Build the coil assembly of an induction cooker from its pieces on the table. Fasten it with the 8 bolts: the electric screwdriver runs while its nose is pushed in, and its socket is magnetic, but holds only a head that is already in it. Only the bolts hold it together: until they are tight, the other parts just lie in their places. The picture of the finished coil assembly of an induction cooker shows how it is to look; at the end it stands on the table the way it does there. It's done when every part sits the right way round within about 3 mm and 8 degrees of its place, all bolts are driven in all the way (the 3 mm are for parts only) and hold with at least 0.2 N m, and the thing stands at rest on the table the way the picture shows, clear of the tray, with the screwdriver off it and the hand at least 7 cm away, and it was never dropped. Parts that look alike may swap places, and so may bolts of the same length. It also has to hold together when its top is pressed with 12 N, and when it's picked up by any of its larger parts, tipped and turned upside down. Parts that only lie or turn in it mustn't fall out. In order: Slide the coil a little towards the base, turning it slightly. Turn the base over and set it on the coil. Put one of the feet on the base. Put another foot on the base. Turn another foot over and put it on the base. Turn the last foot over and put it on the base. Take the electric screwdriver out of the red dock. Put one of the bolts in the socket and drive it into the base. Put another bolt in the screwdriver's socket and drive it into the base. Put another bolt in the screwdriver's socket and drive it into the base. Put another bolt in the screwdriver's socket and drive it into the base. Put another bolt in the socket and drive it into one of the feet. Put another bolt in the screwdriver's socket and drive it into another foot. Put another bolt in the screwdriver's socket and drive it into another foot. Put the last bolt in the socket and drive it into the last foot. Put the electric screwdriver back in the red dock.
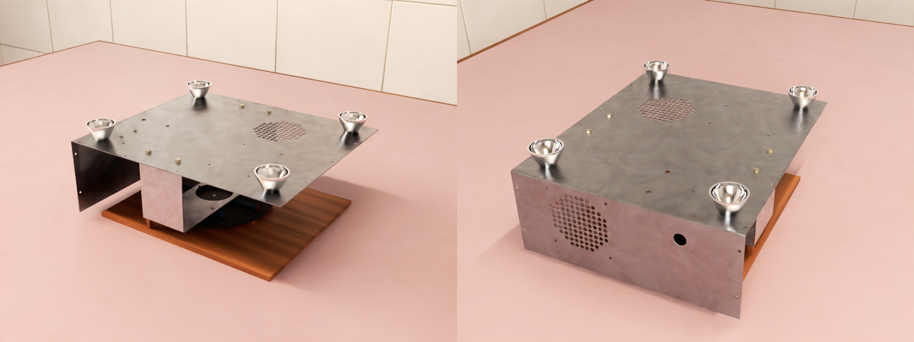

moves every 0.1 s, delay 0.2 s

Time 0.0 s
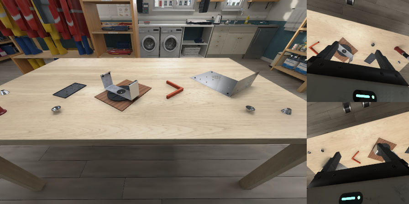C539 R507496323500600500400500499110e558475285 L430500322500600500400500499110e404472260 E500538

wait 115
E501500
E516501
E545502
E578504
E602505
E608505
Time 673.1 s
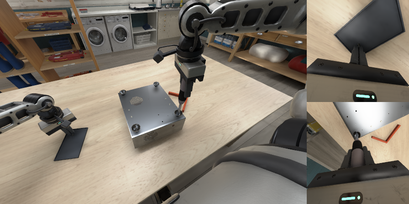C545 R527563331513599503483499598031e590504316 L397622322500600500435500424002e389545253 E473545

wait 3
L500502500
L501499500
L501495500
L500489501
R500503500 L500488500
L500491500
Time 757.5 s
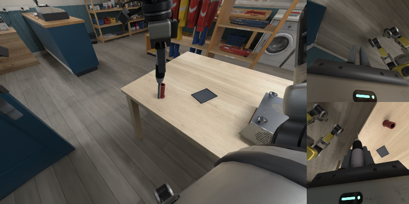C545 R505542336513599501498499600031e569487317 L404558300500600500594500465012e379515231 E473545

B564500500
R500499500 L500500500 B565500500
B563500500
B559500500
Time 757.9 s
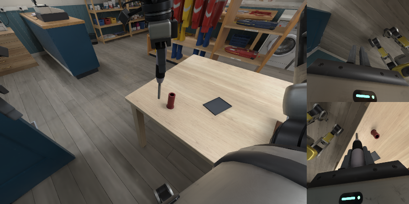C545 R505542336513599501498499600031e570487316 L404558300500600500594500465012e380515230 E473545

B553500500
B546500500
B536500500
B525500500
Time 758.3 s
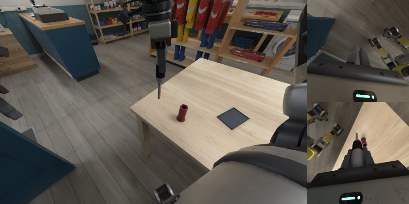C545 R505542336513599501498500600031e570487317 L404558300500600500594500465012e379515231 E473545

B514500500
B505500499
R502498499500501500500 L502499501501501500500 B501500494
R506499499500502500500 L504499504500502500500 B503500485
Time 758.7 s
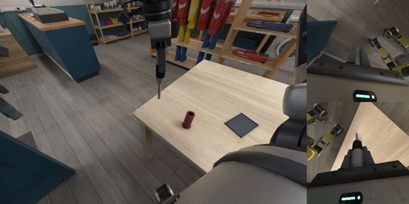C545 R505542336513599501498500600031e568487319 L404558300500600499594500465012e378515233 E473545

R511499500500503500500 L507500509500503500500 B506500476
R514500501500503500500 L510501513500503500500 B509500468
R514499499500504500500 L511500513500504500500 B511500460
R513499498500504500500 L510500512500504500500 B513499453
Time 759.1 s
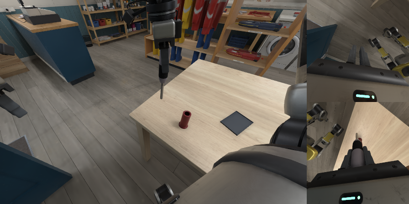C545 R508542336513599500501500600031e570488319 L406558302500600500592500462012e379515234 E473545

R513499499500503500500 L509500511500503500500 B514499446
R513499499500503500500 L509500510500503500500 B516499440
R511499498500503500500 L509500509500503500500 B517499435
R509499499500503500500 L508500508500503500500 B518499430
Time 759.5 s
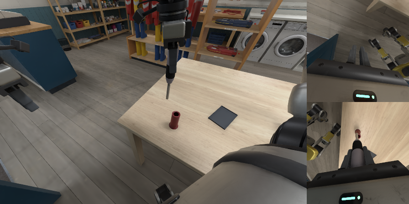C545 R514542335513599500506500600031e574489319 L410558308500600500590499457012e382514238 E473545

R509500499 L507500507 B519499426
R508499498500502500500 L506500506501502501500 B520499422
R507499499500502499500 L505500506 B521498420
R506499499500502499500 L505500504500502500500 B521498419
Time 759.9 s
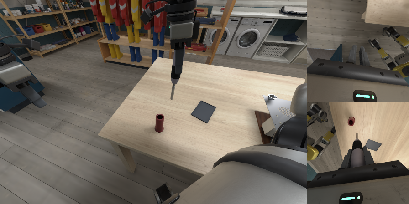C545 R518542335513599499510500600031e578491318 L413558311500600499589499454012e384514241 E473545

L503500503 B521498418
R502499499 B521499418
B521499420
R499499500 L499500499 B520499422
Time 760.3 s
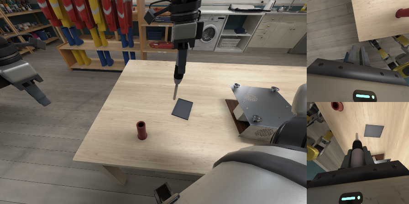C545 R520542334513599499512499599031e580492317 L415558313500600499588500452012e385514243 E473545

R497499500500499500500 L498500498 B519498425
R496499500 L498500497501499500500 B518498428
R495499501500499500500 L497500496500498500500 B517499433
R493499501500498500500 L494500494500498500500 B516500438
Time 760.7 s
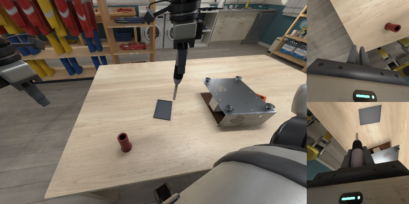C545 R520542334513599499512499599031e580492317 L414558312500600500588500452012e385514244 E473545

R491498501500498500500 L492500492500498500500 B515500445
R490498501500498500500 L492499492500497500500 B513499451
R490499501500497500500 L493499491500497500500 B511499458
R489500501500496500500e490494501 L493500490500497500500 B509500466
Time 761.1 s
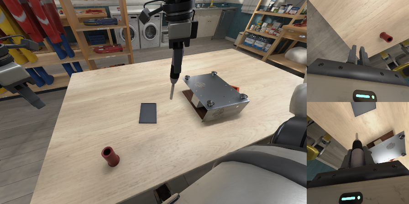C545 R516541335513599499509500600031e578491318 L412558310500600500589500455012e383514242 E473545

R487499501500497500500 L491500489500497500500 B506500474
R486498501501497500500 L489500488500497500500 B504500482
R486499501500496500500 L490499487500496500500 B502500491
R486499500500496501500 L490500487500496500500
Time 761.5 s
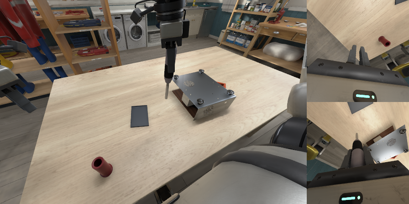C545 R511541336514599500504500600031e574488318 L408558305500600500591500459012e381515240 E473545

R487499500500497500500 L491501489500497500500
R492499500500498500500 L494500493500498500500
R496500500 L497500497
hold
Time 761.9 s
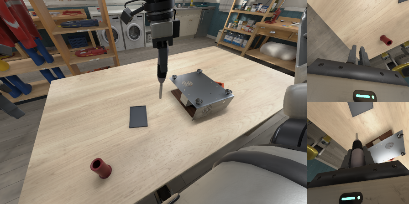C545 R506541336513599501499500600031e569487320 L404558300500600500593500464012e379515235 E473545

L500500499
R499499500 L500500499
hold
hold
hold
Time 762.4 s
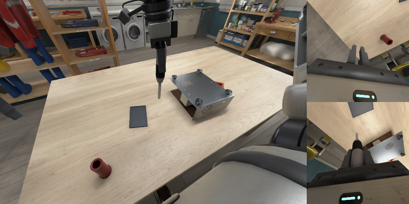C545 R505541336513599500499500600031e568487320 L404558300500600500593500464012e378516234 E473545

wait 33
R497499498500499500500
R493500494500497500500
R484501487500492501500
R476501480499487501500
R468501472499482501500
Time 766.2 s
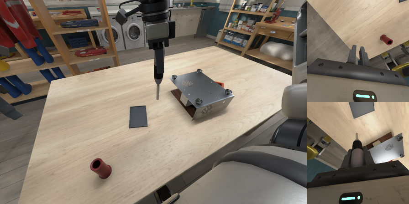C545 R503542334513599501495500600031e567487320 L404558300500600500593500464012e378516234 E473545

R463500466500476502500e469491500
R461499463500472502500
R461498463499470502500
R462500464499469501500
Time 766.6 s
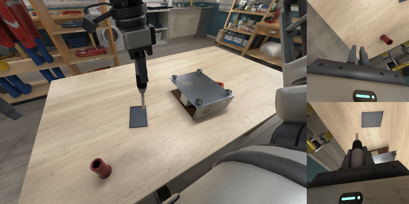C545 R488542321510599504465500593031e556484321 L404558300500600500593500464012e378516234 E473545

R464501464500468501500e462496495
R465502464500467501500
R465502465500467501500
R467506467501468500500
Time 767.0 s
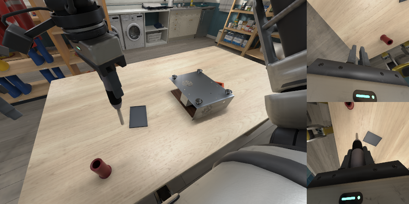C545 R472543305506600508425500566031e540482320 L404558300500600500593500464012e378515234 E473545

R469511467502468500500e463504490
R473517470501470500500
R478523473501473500500
R484527480501480500500
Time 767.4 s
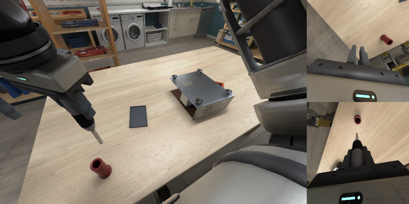C545 R458546291502599512403499523031e523483316 L404557300500600500593500464012e378515234 E473545

R490527487501487500500
R495521493500493500500
R498513497
R500505500e498499499
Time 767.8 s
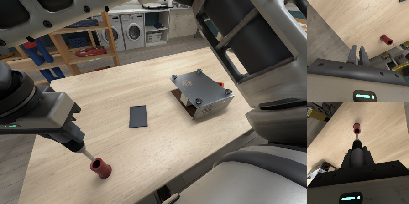C545 R451558283499599513400500496031e512489314 L404557300500600500593500464012e378515234 E473545

hold
R500499500
hold
hold
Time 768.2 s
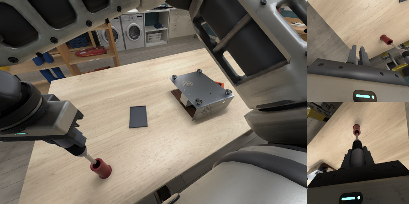C545 R451561283499599513400500495031e510490314 L404558300500600500593500464012e378516234 E473545

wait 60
R500501500
R500504500
R500509499
R499516499
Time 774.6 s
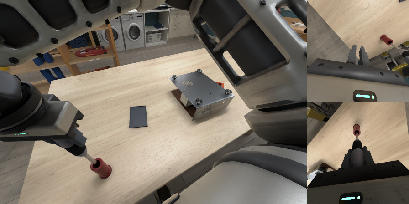C545 R451561283499599513400500495031e510490314 L404558300500600500593500464012e378516234 E473545

R499522499501500500500
R500526500
R500529500
R500530500
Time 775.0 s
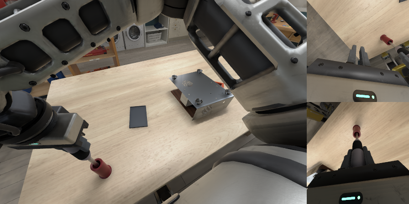C545 R451569282499599514400500495031e508493315 L404558300500600500593500464012e378516234 E473545

R500528499
R499524499
R499519499
R500513500
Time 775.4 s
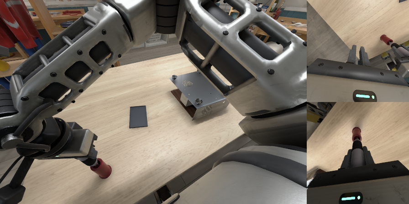C545 R451582282499599514400500495031e504499315 L404558300500600500593500464012e378516234 E473545

R500508500
R500503500
hold
hold
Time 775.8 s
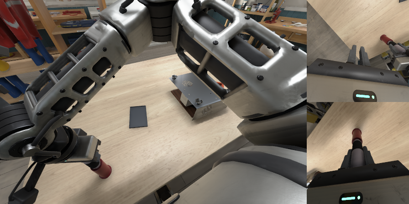C545 R451588282499599514400500495031e502502315 L404558300500600500593500464012e378516234 E473545

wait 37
R499501499500500500527
hold
hold
R501500501
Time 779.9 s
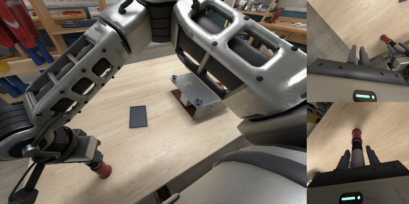C545 R450588282500599514400500495058e501502315 L404558300500600500593500464012e378516234 E473545

hold
hold
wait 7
R500497500e501495498
R500492500
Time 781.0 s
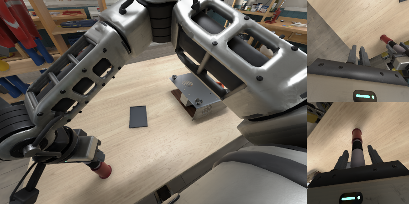C545 R451588282500599514400500495058e502502315 L404558300500600500593500464012e378516234 E473545

R500483499
R500474499
R501465499
R502460500
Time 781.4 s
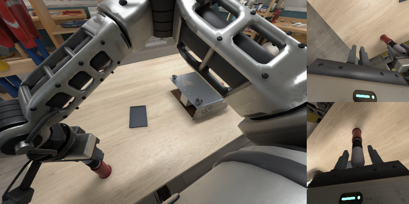C545 R451584282500599514400500495058e503499315 L404558300500600500593500464012e378516234 E473545

R502462499
R500467499
R499476499
R499485499
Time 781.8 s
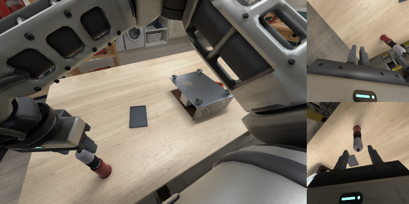C545 R451568282499599514400500495058e508492314 L404558300500600500593500464012e378516234 E473545

R500493500
hold
R500499500
hold
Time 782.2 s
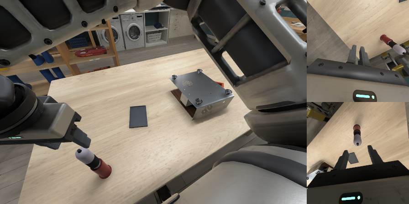C545 R451560281499599514400500495058e509490314 L404558300500600500593500464012e378516234 E473545

R500500500
hold
hold
hold
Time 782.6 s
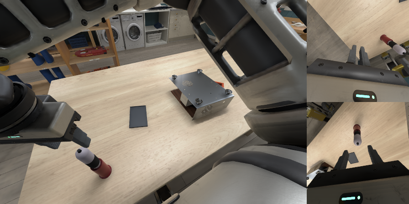C545 R451560281500599514400500495058e509490314 L404558300500600500593500464012e378516234 E473545

hold
hold
hold
hold
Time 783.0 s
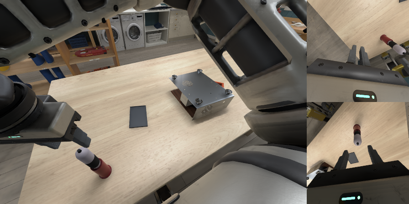C545 R451560281500599514400500495058e509490314 L404558300500600500593500464012e378516234 E473545

hold
hold
hold
hold
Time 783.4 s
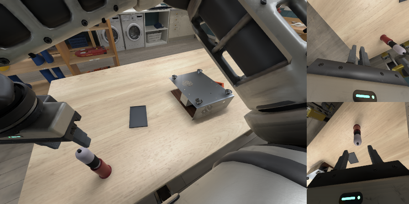C545 R451560281500599514400500495058e509490314 L404558300500600500593500464012e378516234 E473545

done
